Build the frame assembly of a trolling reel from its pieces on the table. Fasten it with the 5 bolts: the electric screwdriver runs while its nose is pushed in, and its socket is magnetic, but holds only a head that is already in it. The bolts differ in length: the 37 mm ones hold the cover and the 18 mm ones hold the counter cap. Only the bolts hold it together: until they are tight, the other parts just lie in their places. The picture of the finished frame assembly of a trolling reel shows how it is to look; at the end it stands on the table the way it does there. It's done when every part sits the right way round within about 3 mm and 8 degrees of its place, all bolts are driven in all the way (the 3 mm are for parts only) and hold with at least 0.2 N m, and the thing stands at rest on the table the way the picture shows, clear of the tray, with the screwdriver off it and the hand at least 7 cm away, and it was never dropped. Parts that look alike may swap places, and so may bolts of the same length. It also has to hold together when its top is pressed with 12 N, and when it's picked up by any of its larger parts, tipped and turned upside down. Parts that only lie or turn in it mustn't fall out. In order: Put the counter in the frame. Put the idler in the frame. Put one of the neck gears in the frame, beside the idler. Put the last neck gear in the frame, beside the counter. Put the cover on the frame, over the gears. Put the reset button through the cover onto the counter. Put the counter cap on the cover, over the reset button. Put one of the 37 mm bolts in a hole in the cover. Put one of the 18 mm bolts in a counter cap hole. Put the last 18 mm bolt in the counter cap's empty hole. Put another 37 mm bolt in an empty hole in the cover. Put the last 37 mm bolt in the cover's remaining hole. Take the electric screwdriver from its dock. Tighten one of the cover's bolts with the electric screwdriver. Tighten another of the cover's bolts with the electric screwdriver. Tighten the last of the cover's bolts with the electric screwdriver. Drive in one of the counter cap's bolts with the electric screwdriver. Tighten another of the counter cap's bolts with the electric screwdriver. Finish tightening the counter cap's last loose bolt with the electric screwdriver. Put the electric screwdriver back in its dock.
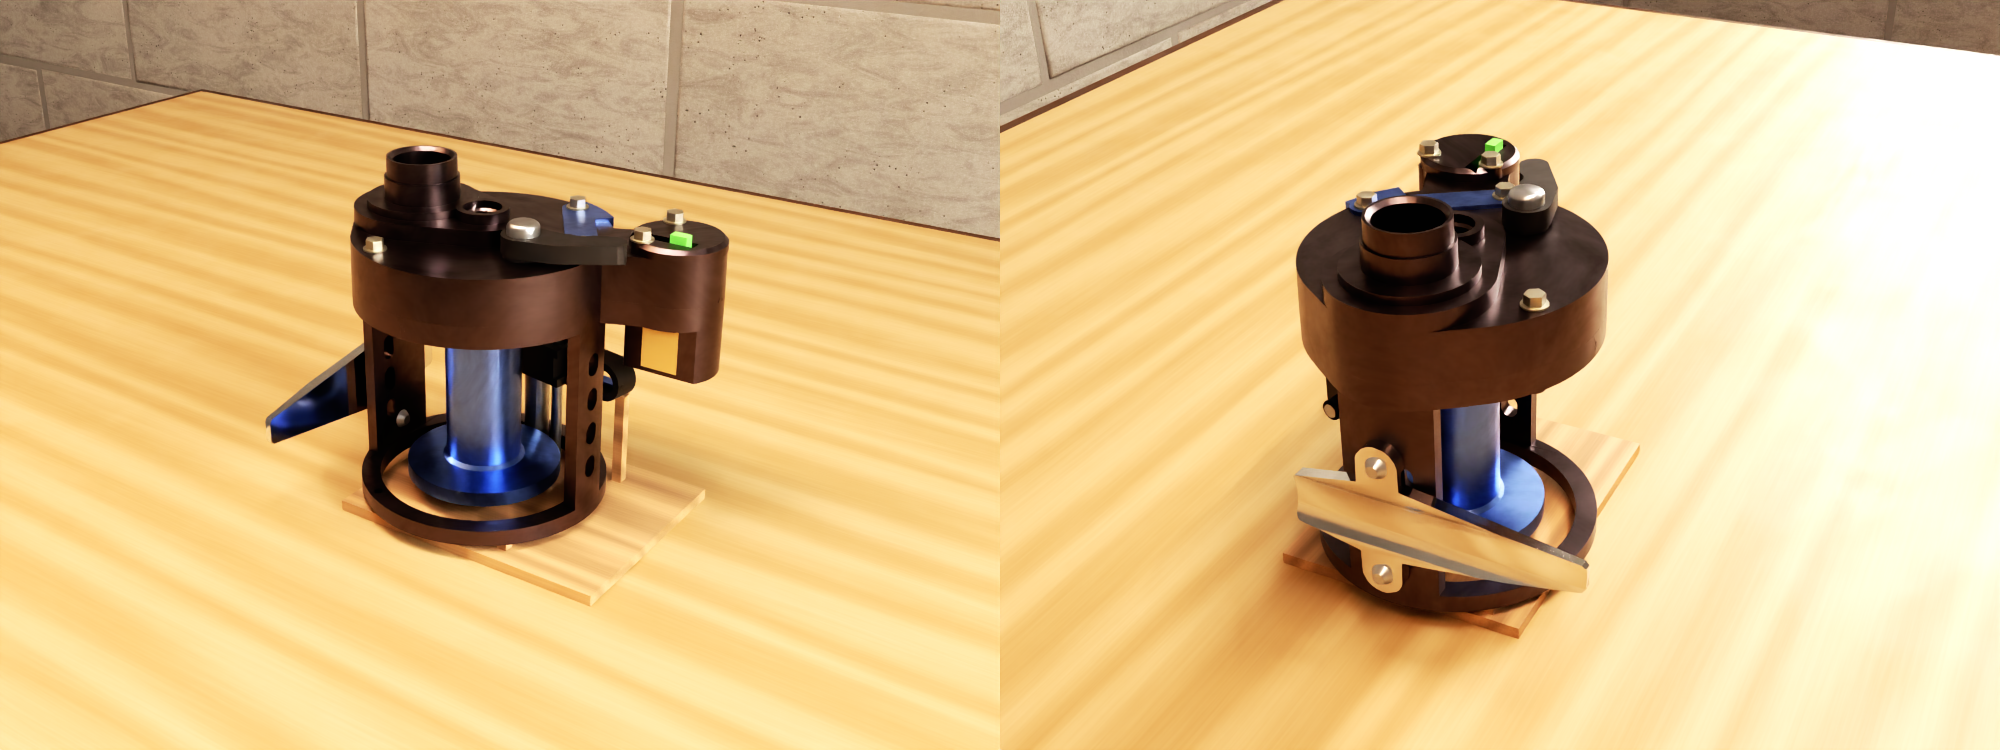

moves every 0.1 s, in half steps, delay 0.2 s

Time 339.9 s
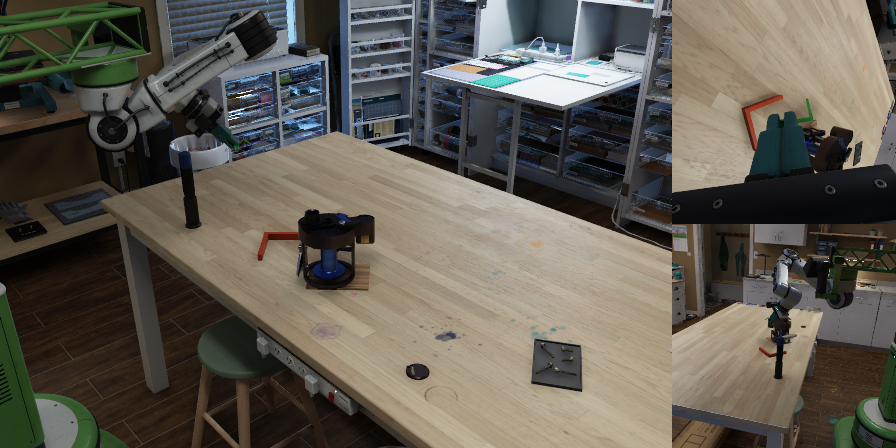C527 R430661695567574504574433502004e450580655

R585500435473468508500e518530335
R585502435473468508500e505540340
R586504436473466508500
R584504437473464508500e477532364
R583502436473464508500e471534377
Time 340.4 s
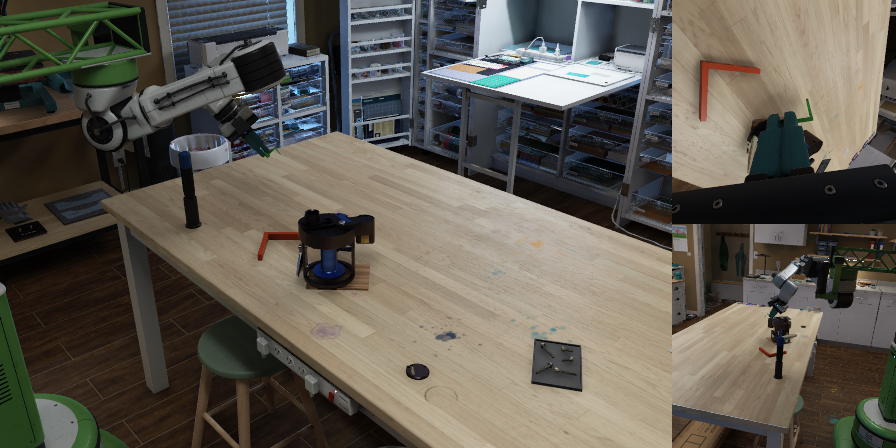C527 R453662679560580503573444539004e458588613

R585506435475466509500
R585506435475466509500
R584504433475464509500
R582502434475462509500
R583502436477462508500
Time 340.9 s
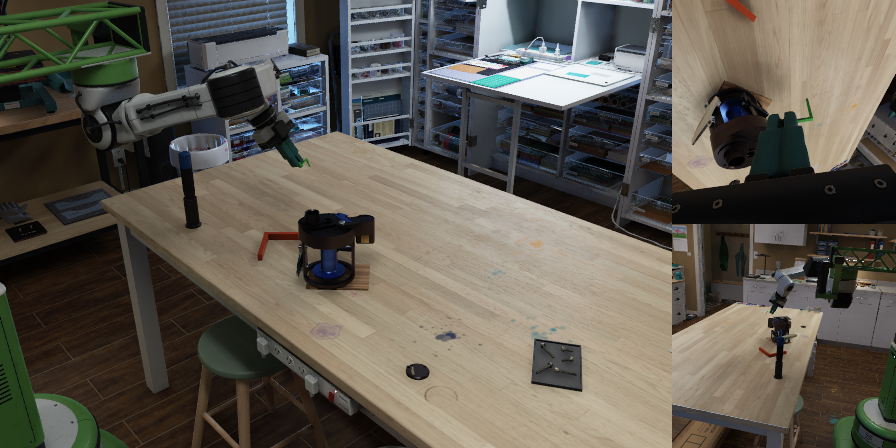C527 R475663662553585501559462571004e449593583

R582502434478462510500
R581504432478462510500
R580506430478462510500
R578508434480464509500
R572514440482466508500
